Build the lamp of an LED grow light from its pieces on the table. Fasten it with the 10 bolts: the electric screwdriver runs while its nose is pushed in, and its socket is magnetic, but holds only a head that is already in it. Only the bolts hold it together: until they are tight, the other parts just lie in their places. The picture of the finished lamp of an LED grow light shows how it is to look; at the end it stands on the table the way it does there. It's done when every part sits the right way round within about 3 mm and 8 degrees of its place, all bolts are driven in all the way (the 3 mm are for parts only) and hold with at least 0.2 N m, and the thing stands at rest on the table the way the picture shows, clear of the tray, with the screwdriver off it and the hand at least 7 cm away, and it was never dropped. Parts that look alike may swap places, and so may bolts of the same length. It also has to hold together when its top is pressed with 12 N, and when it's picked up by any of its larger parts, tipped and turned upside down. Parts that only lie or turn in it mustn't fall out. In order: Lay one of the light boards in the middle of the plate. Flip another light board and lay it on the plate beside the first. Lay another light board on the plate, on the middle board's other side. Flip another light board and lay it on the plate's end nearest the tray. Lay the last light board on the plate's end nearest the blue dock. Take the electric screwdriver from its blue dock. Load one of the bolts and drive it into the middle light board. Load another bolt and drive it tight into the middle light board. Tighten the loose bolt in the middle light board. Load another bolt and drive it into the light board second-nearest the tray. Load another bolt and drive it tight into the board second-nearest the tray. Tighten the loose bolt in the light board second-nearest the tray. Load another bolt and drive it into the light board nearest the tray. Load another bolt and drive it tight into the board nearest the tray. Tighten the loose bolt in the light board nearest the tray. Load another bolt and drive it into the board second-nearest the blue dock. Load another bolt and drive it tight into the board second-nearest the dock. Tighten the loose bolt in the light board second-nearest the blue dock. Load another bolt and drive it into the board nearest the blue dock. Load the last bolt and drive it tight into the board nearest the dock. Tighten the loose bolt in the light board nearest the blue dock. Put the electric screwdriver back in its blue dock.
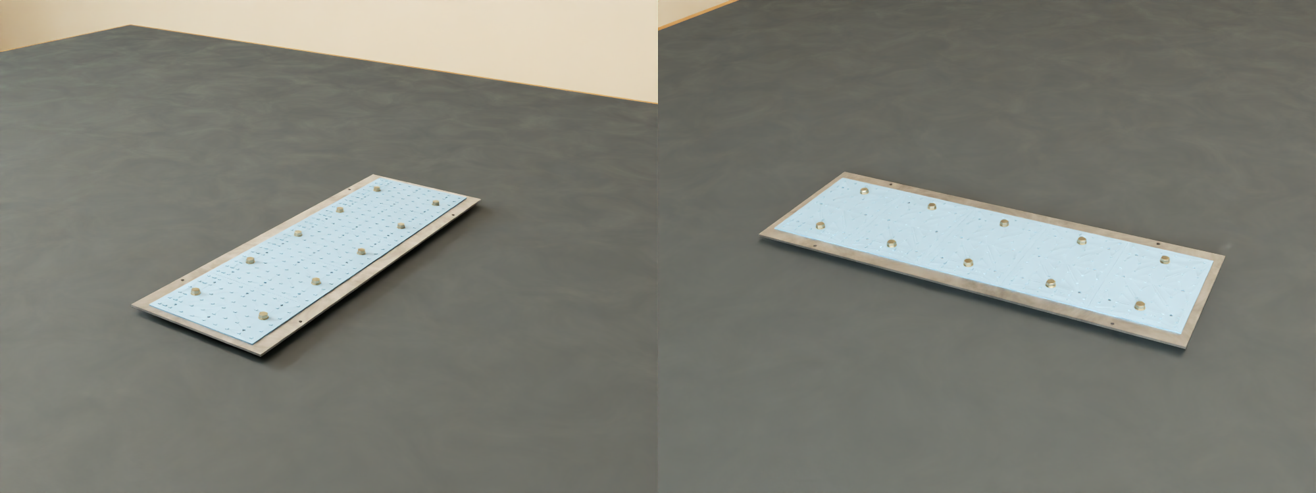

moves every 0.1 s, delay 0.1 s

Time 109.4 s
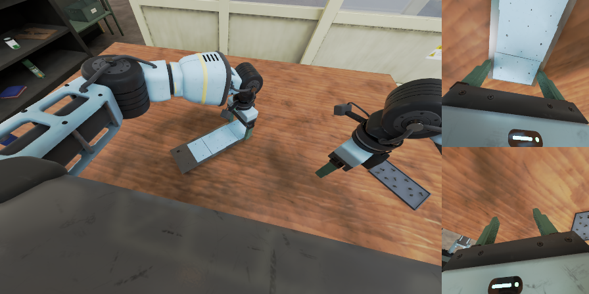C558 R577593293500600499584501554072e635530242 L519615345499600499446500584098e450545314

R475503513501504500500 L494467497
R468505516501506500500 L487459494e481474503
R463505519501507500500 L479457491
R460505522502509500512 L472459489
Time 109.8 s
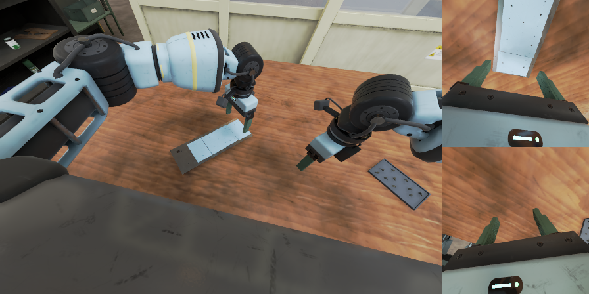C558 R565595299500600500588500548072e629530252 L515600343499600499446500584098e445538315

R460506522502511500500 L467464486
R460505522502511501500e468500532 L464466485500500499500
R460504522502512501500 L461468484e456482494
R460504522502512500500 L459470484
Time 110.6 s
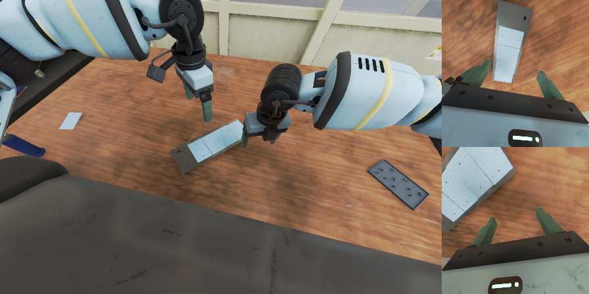C558 R529600318500600505599500515084e599533279 L483572330500600500446500584098e410523310

R461505521502509501500 L459469482e463487479
R464505519501508500500 L462471484
R470504515501506500500 L469474487
R478501512 L477479490500500500500
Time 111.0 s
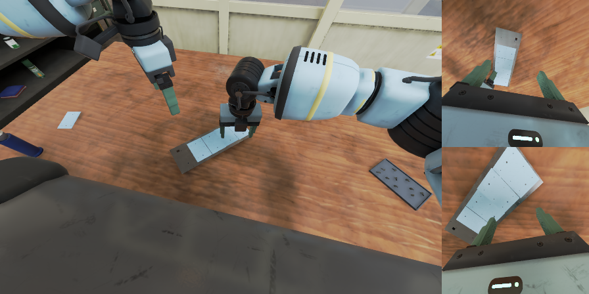C558 R513600326500600506600500502084e582535285 L466557322500600500446500584098e395516301

R486502508501501501500 L485486493
R491500505501501501500 L491491496
R496500502 L496496499
L499499500
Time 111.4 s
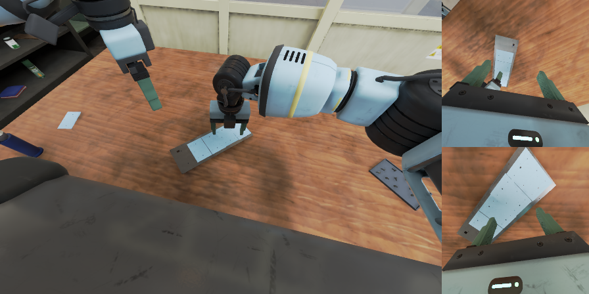C558 R507601329499600507600501499084e574536287 L460552320500600500446500584098e388515296

hold
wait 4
B500501500
B500503500
B500505500
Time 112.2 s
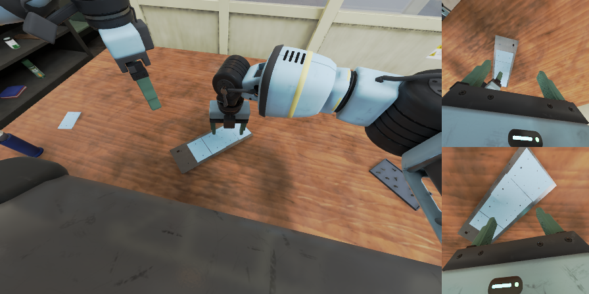C558 R507601329499600507600501500084e573536287 L460552320500600500446500584098e388515297

B499507500
B499510500
B499512500
B499513500
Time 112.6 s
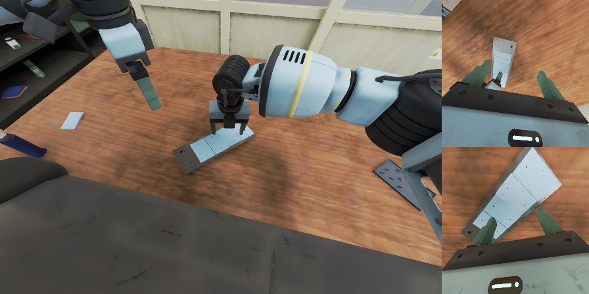C558 R507601329499600508600501500084e574536287 L460552320500600500446500584098e388515297

B499515500
B499517500
B499520500
L499500500 B499522500
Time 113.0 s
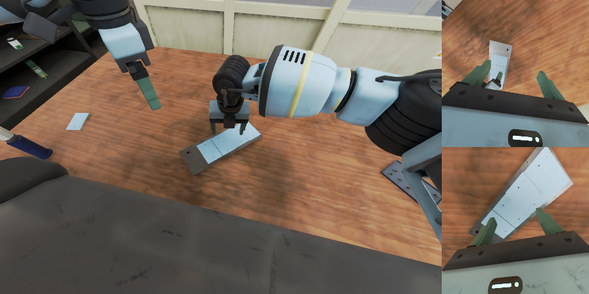C558 R507601329499600507600501500084e575536287 L460552320500600500446500584098e389515296

B499523500
B499524500
B498526500
B498528500
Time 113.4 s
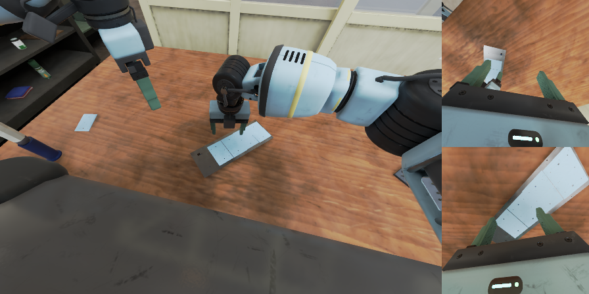C558 R507601329499600507600501500084e573536287 L460552320500600500446500584098e388515296

B498529500
B498531500
B498532500
B498534500
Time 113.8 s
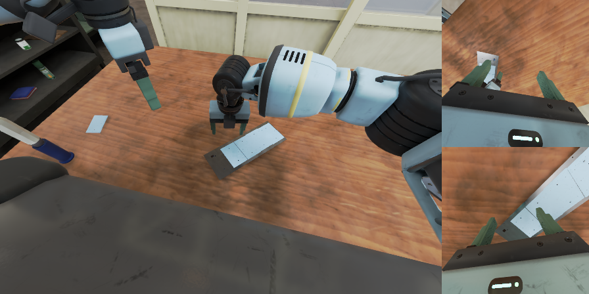C558 R507601329499600507600501500084e575536287 L460552320500600500446500584098e390515296

B498535500
B498535499
B498536500
B498538500
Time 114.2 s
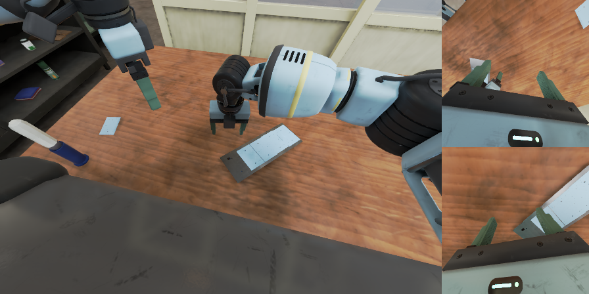C558 R507601329499600507600501500084e576536287 L460552320500600500446500584098e390515296

B498539500
B498539500
B497539500
B497539500
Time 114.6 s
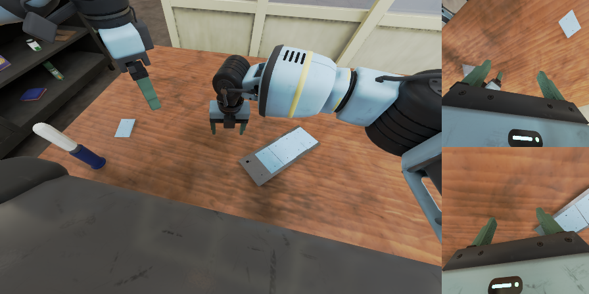C558 R507601329499600507600501500084e574536287 L460552320500600500446500584098e388515296

B498540500
B498541500
B498541500
B497540500
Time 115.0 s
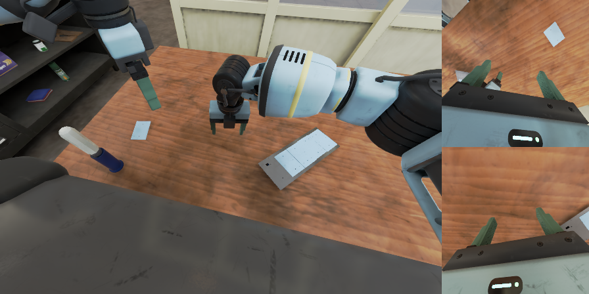C558 R507601329499600507600501500084e574536287 L460552320500600500446500584098e388515296

B497540500
B498540499
B498540499
B498539500
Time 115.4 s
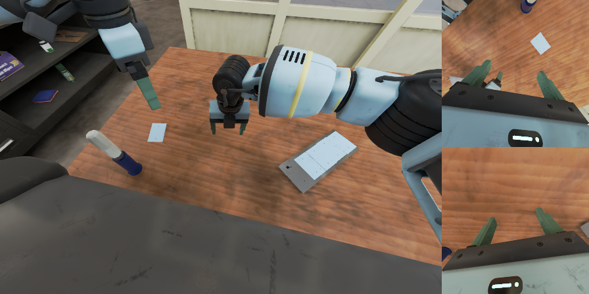C558 R507601329499600508600501500084e576536287 L460552320500600500446500584098e390515296

B497539500
B497538500
B498538500
B498537500
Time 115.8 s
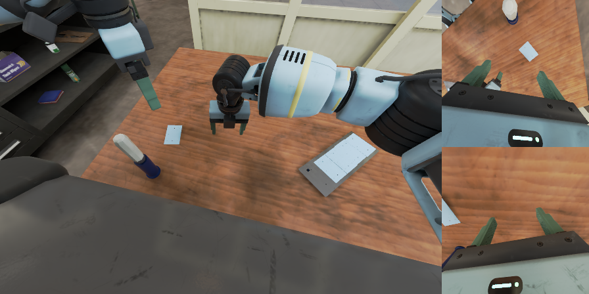C558 R507601329499600508600501500084e576536287 L460552320500600500446500584098e390515296

B498536500
B498534500
B498533500
B498532500
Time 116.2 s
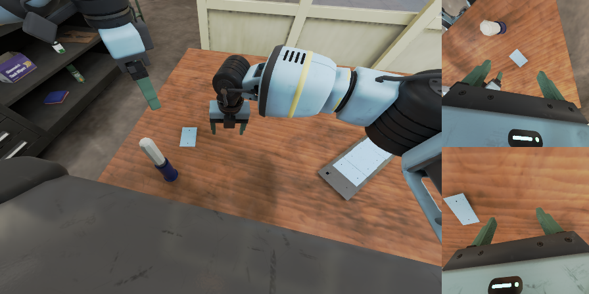C558 R507601329499600507600501500084e576536287 L460552320500600500446500584098e390515296

B498530500
B498529500
B498528500
B499526500
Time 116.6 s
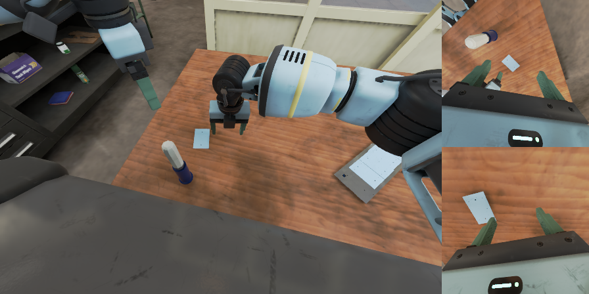C558 R507601329499600507600501500084e575536287 L460552320500600500446500584098e390515296

B499524500
B499522500
B498521500
B499519500
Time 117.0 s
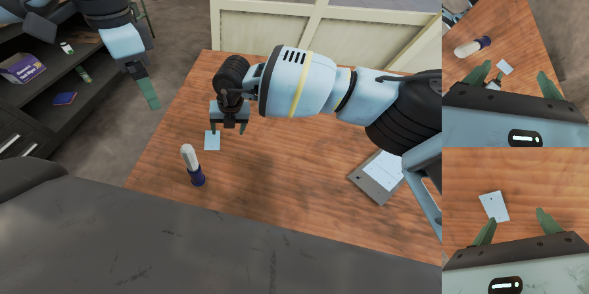C558 R507601329499600507600501500084e575536287 L460552320500600500446500584098e389515296

B499517500
B499515500
B499513500
B499511500
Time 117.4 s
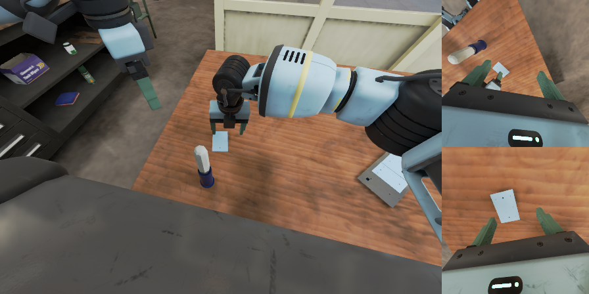C558 R507601329499600507600501500084e574536287 L460552320500600500446500584098e389515296

B500509500
B500507500
B500504500
B500502500
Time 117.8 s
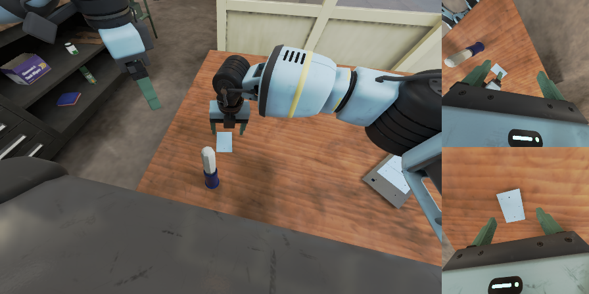C558 R507601329499600507600501500084e574536287 L460552320500600500446500584098e389515296

hold
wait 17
R500501500
R499508500
R497517501
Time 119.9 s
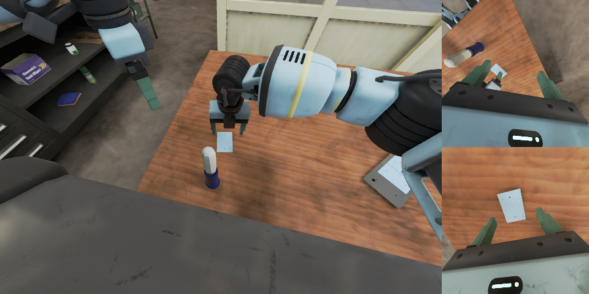C558 R507601329499600508600501500084e573537287 L460552320500600500446500584098e388515296

R495523501
R495524501
R497522501
R499517501501499500500
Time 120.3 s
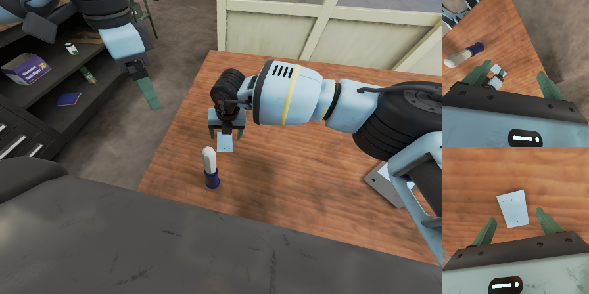C558 R505611330499600507600501500084e571542287 L460552320500600500446500584098e388515296

R500512500
R500508500500500500500
R500505500
R500504500
